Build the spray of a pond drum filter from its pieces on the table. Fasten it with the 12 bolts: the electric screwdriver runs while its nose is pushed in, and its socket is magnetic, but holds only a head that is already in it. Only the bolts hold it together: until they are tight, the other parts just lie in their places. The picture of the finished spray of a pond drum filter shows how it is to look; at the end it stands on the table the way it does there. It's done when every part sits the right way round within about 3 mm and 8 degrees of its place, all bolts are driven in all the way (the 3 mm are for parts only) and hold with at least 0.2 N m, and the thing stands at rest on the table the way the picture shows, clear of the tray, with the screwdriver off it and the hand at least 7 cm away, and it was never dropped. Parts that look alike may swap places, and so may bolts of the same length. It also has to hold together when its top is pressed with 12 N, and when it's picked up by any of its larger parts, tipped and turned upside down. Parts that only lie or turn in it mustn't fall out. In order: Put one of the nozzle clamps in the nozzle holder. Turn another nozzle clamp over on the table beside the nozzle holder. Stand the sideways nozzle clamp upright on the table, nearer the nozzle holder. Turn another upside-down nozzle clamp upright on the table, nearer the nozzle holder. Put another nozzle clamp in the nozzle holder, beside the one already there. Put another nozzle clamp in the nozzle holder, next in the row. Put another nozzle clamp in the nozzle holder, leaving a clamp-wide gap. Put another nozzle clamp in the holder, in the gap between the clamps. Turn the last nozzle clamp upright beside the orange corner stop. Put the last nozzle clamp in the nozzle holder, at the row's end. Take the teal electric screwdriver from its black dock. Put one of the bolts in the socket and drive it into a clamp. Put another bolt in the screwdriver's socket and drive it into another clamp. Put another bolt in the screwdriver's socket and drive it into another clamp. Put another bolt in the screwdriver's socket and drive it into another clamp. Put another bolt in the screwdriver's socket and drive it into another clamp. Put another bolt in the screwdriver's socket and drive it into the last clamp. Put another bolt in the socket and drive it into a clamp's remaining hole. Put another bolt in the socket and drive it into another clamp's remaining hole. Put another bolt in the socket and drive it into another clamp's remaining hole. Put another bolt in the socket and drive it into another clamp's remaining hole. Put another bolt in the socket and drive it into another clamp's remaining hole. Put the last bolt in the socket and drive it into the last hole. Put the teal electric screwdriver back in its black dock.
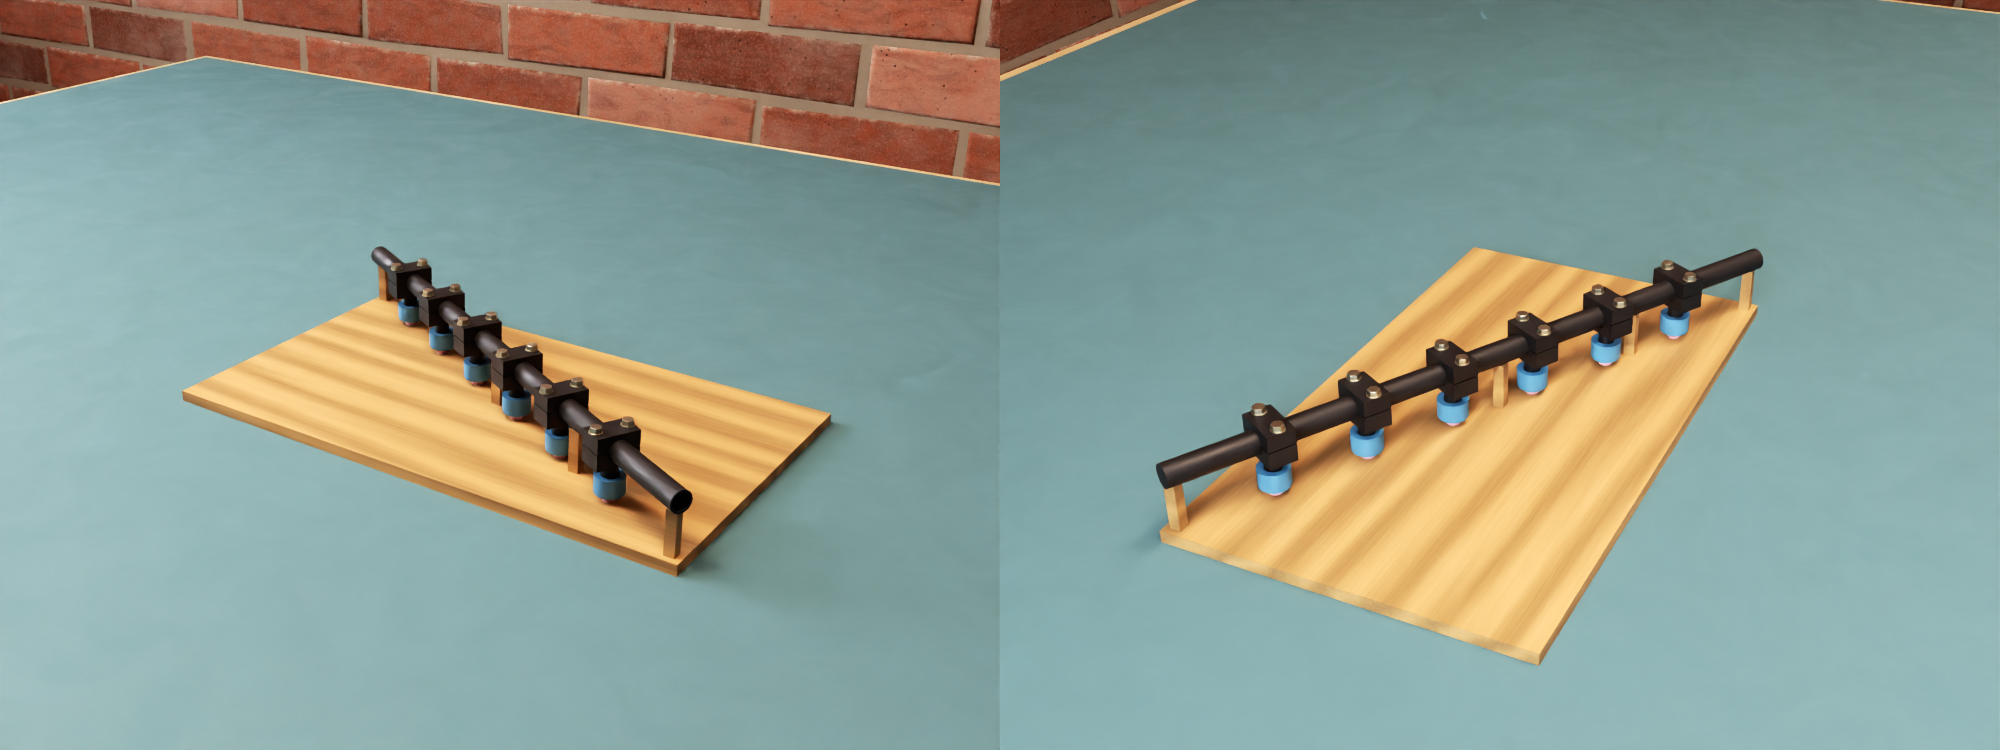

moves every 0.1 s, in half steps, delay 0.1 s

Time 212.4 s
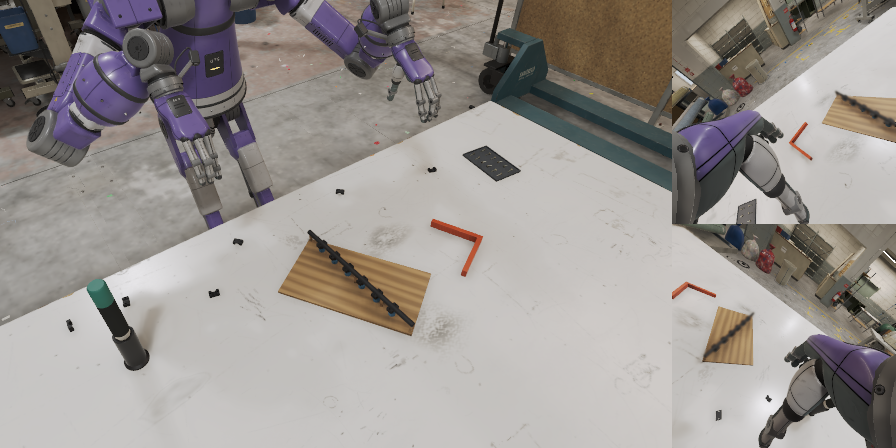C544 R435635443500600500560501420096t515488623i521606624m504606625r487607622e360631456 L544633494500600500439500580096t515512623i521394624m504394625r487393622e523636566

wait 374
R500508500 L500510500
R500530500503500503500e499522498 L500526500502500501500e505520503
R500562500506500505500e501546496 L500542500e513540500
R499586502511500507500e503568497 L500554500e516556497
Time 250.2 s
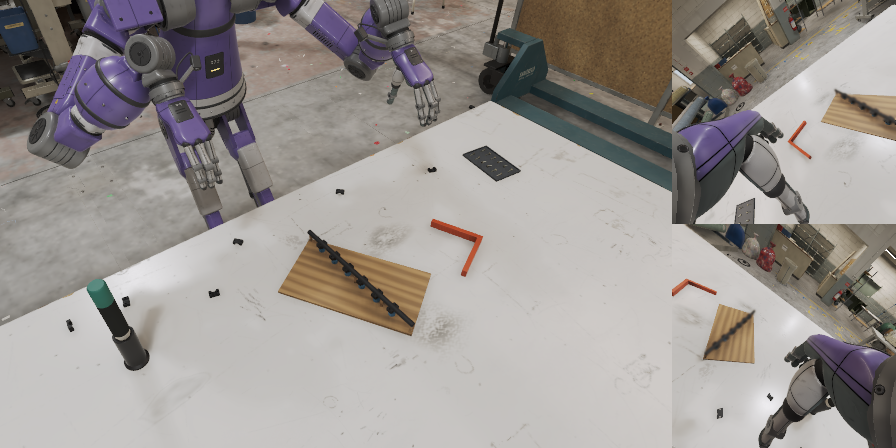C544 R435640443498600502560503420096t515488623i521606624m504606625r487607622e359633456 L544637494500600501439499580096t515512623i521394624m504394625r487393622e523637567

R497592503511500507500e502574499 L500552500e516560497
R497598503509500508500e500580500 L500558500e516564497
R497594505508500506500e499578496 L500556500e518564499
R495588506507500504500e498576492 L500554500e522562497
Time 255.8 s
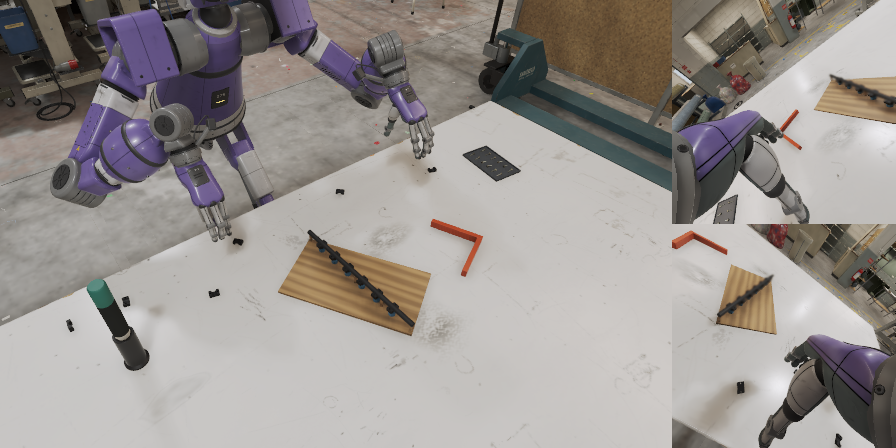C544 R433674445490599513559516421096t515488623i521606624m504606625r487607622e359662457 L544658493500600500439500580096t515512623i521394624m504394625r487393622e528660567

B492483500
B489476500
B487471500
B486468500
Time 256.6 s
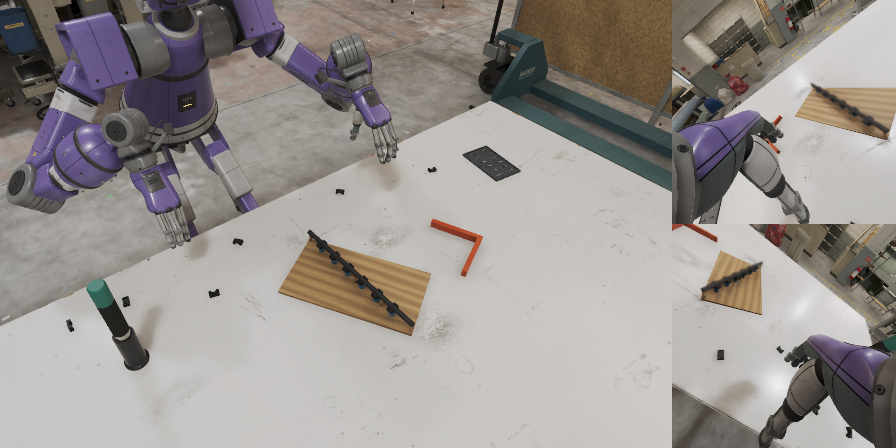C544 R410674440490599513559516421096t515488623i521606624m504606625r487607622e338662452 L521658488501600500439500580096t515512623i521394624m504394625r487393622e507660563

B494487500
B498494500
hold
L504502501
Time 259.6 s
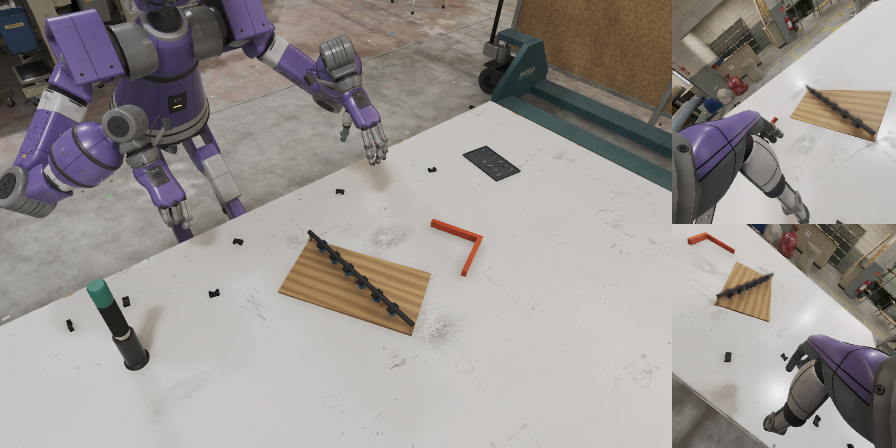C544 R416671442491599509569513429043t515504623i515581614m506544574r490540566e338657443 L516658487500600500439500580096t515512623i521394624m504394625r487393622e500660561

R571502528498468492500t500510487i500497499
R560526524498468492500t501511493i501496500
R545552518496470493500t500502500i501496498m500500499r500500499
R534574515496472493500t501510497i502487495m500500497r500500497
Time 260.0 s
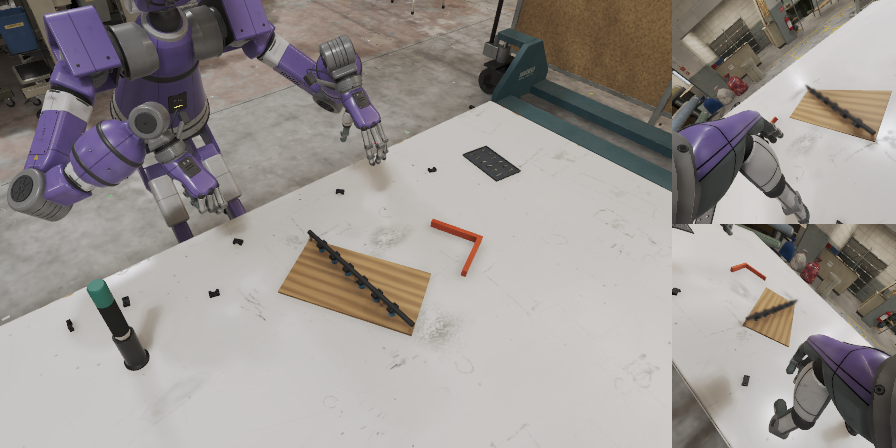C544 R431672448494600505584508447025t516518607i516573608m506544574r490540566e348656439 L516658487500600500439500580096t515512623i521394624m504394625r487393622e500660561

R529586512498472492500t501516494i503482492m500500497e477536534
R524586509498472492500t502518493i503485494m500500497r500500497
R520580511496476493500t500495501i498510504m500500502r500500502
R515562508496482495500m500500502
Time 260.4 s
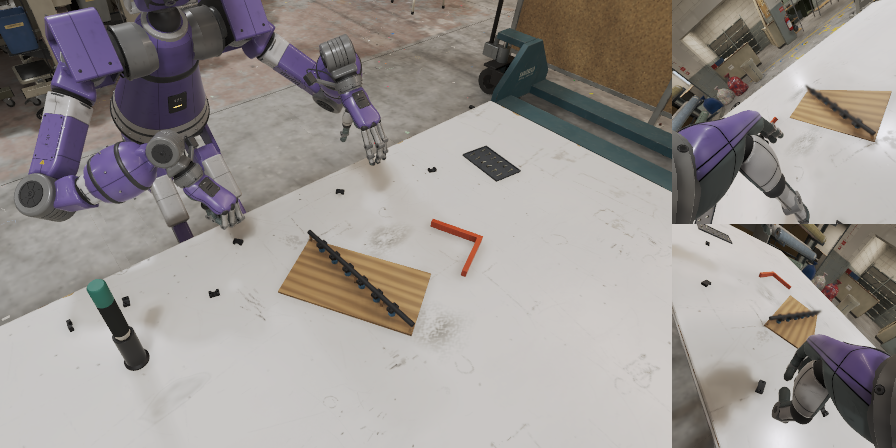C544 R438688450497600502594503466000t517534603i520555601m506544571r490540563e345662445 L516658487500600500439500580096t515512623i521394624m504394625r487393622e500660561

R510542505499488496500m500500502
R505522503499492498500m500500502
hold
R500502500m500500501
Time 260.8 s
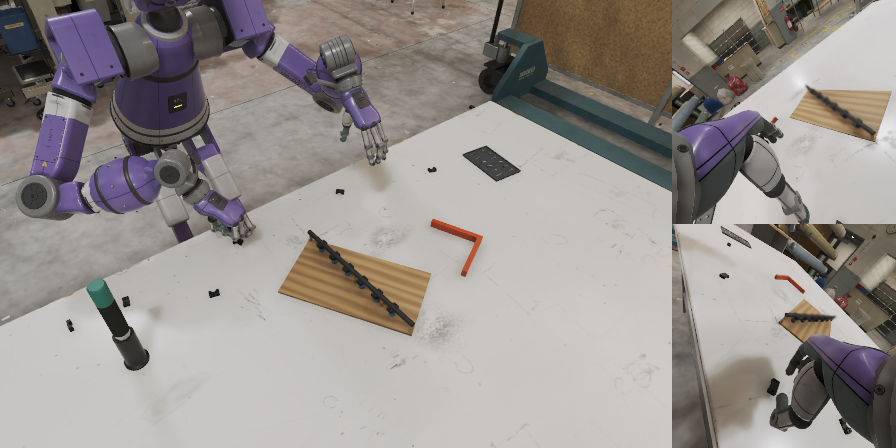C544 R440698452499600500597501475019t517523606i517570607m506544573r490540566e344665448 L516658487500600500439500580096t515512623i521394624m504394625r487393622e500660561

hold
hold
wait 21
R502504499
R504510501
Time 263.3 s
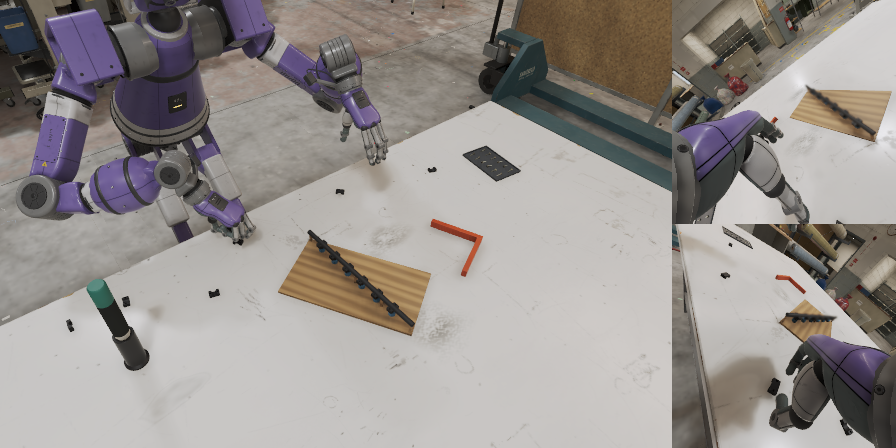C544 R440698452499600500597501476019t517523606i517570607m506543574r490540566e344665448 L516658487500600500439500580096t515512623i521394624m504394625r487393622e500660561

R507518502
R507526502
R507530502
R502524501
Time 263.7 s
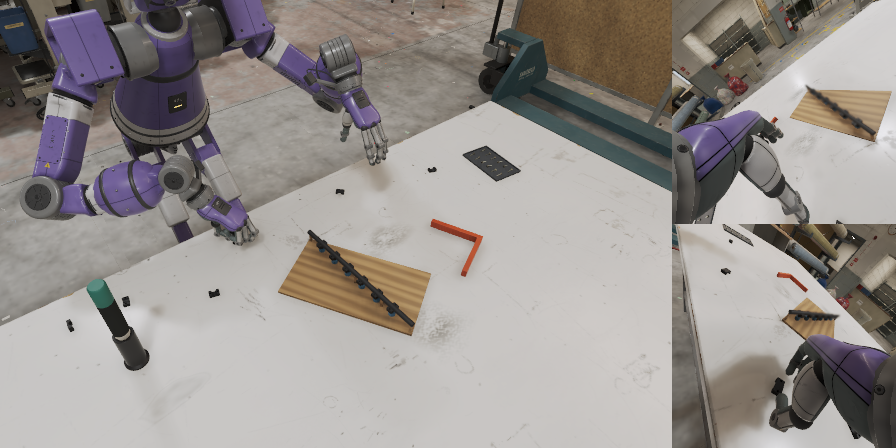C544 R442703452499600500597501476019t517523606i517570607m506543574r490540566e344666449 L516658487500600500439500580096t515512623i521394624m504394625r487393622e500660561

R500514500
hold
hold
hold
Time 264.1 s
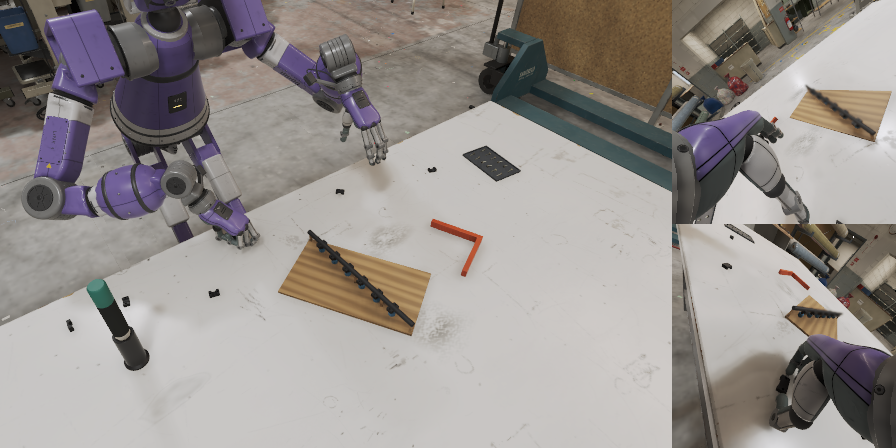C544 R442705452499600500597501476019t517523606i517570607m506543574r490540566e344667450 L516658487500600500439500580096t515512623i521394624m504394625r487393622e500660561

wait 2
R500502500
hold
R500502500
R500502500
hold
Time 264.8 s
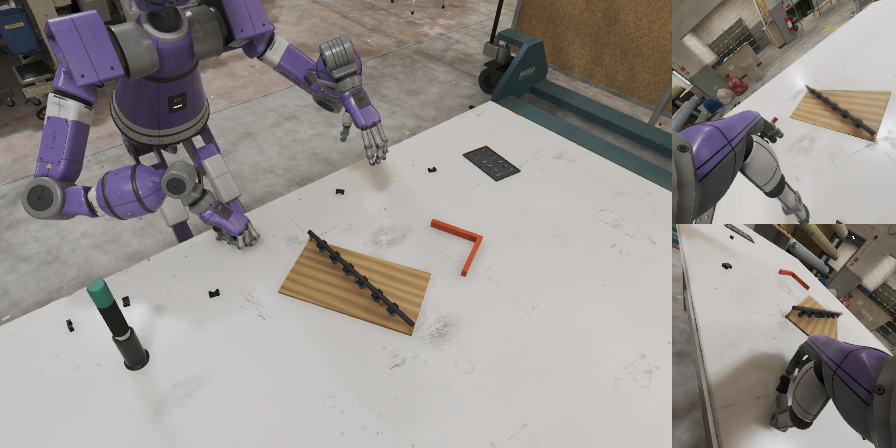C544 R442705452499600500597501476019t517523606i517570607m506543574r490540566e344667450 L516658487500600500439500580096t515512623i521394624m504394625r487393622e500660561

R500502500
hold
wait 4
Re501512510
hold
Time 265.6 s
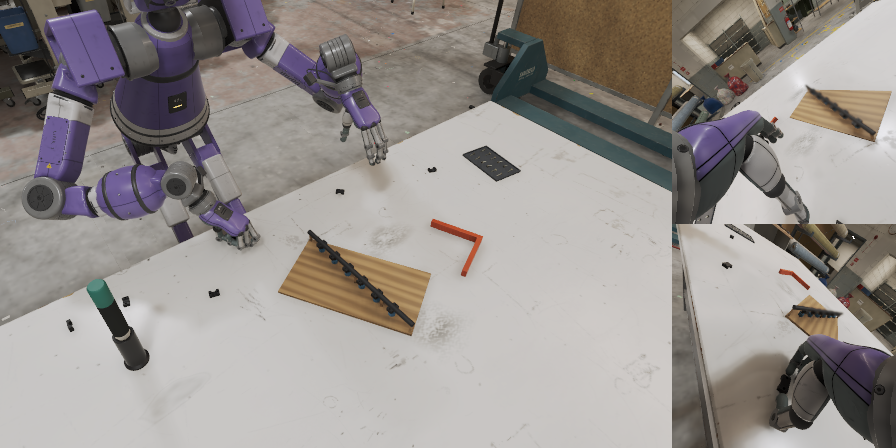C544 R442706452499600500597501476019t517523606i517570607m506543574r490540566e344668450 L516658487500600500439500580096t515512623i521394624m504394625r487393622e500660561

Rt500501500i500499500
hold
Rt500503500i500497500m500500499r500500499
Rt501505499i501495499m500500497r500500497
Rt501506498i501494498m500500497
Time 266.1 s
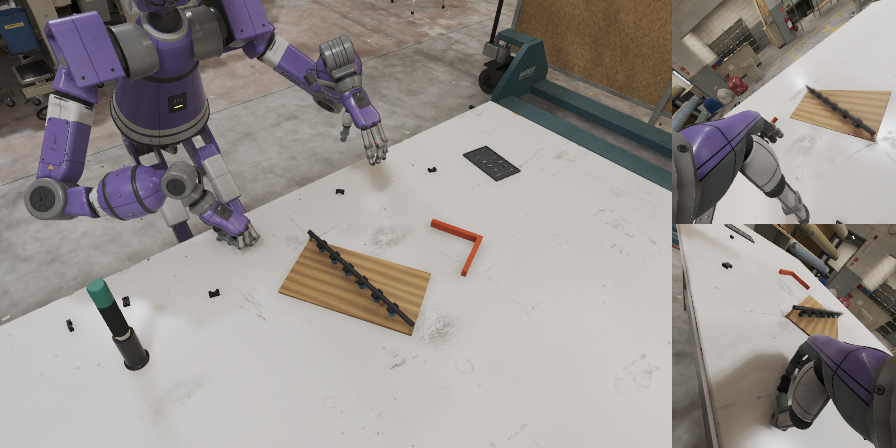C544 R442706452499600500597501476017t517524606i517569607m506543574r490540566e344669451 L516658487500600500439500580096t515512623i521394624m504394625r487393622e500660561

Rt501505498i501495498m500500497r500500497
Rt500503500i500497500m500500497r500500497
Rt500503500m500500497
Ri500497500m500500497r500501497
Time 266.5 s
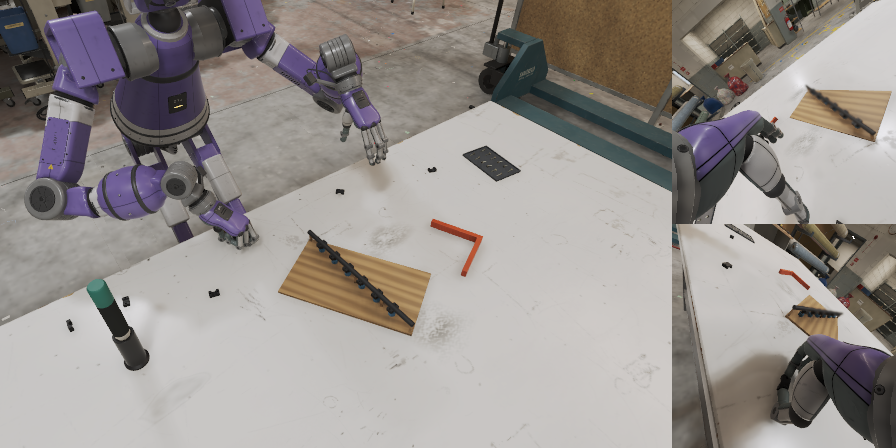C544 R442706452499600500597501476010t518529605i518564606m506544570r490540562e344669451 L516658487500600500439500580096t515512623i521394624m504394625r487393622e500660561

Rt501505499i501495498m500500497r500501497
Rt500505499i501494498m500500497
Rm500500497r500501498
Rm500500497r500501498
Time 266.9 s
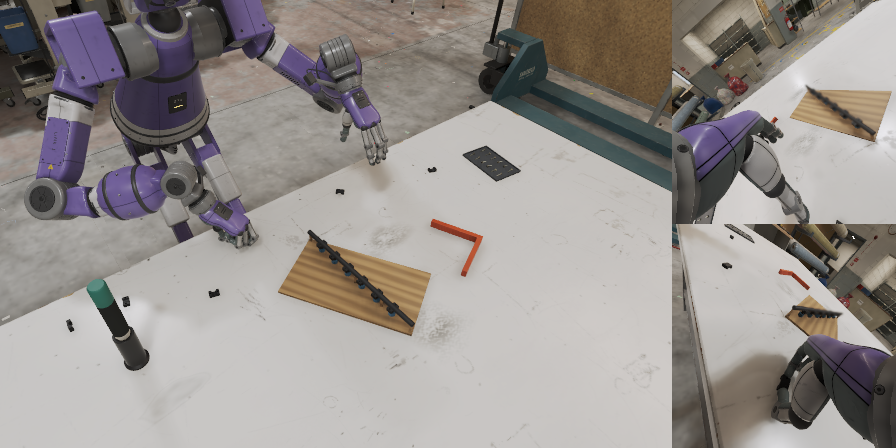C544 R442706452499600500597501476009t518530606i518564607m506544566r490541558e344669451 L516658487500600500439500580096t515512623i521394624m504394625r487393622e500660561

Rt500505498m500501498
Rr500501499
Rm500501499
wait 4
R500498500
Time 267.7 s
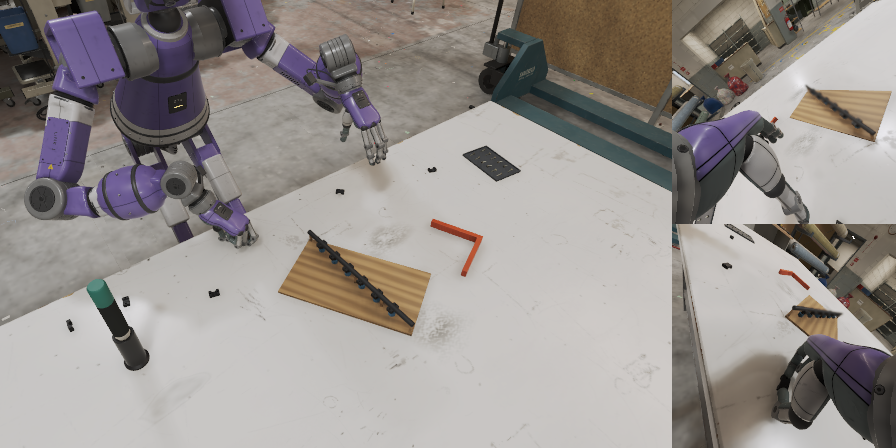C544 R442706452499600500597501476010t518530606i518564607m506545562r490543556e344669451 L516658487500600500439500580096t515512623i521394624m504394625r487393622e500660561

R502492499
R506484498500498500500
R514476498500492500500
R529474498500484500500
